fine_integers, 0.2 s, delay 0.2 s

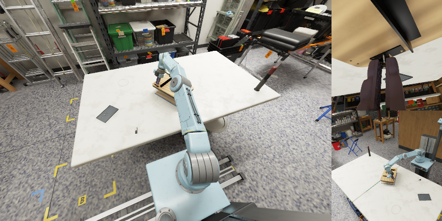R 749 -34 122, -15 39 -91, -98 -21 7, 7. Base. Camera 11 159 704, 59 -21 -78, -34 -94 0
74948,-3446,12238,-22265,18250,5396,677,0,0,0

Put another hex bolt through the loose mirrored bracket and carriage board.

74891,-3433,12210,-22237,18118,5014,800,1,11,0
